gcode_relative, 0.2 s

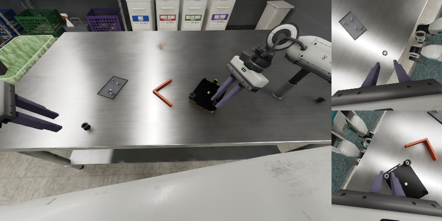R 416 -273 82, -5 39 -92, 99 12 0, 27. L 402 326 117, 11 -23 -97, -90 -44 0, 50. Camera 140 -12 482, 55 -9 -83, -17 -99 0

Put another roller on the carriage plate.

T1 G91 G1 X0.0 Y0.0 Z-5.2 A0.0 B0.0 C0.0 S16.6
